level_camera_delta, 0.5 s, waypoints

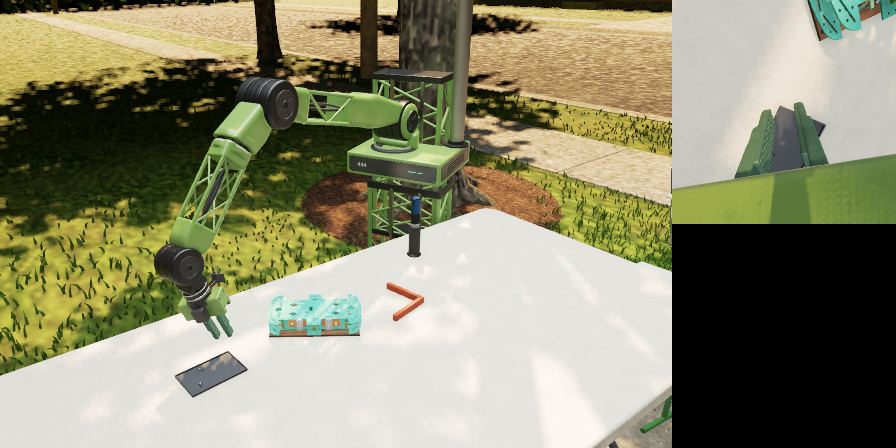R -303 831 1173, 32 94 14, 94 -29 -17, 26. Base. Camera 1641, -1 41 91, 100 2 0

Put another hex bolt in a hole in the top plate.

R441524443476453533500 B500500500
